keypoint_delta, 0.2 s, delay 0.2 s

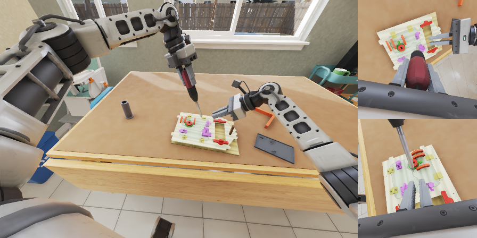R 165 346 413, -70 66 26, 34 0 94, 10. L 41 207 449, 38 92 -12, 65 -36 -67, 34. Base. Head 20 42. Camera 459, 0 67 74, 100 0 0

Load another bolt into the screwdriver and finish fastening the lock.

R562441485540537485542539484 L605488448416536546457502501 B500500500
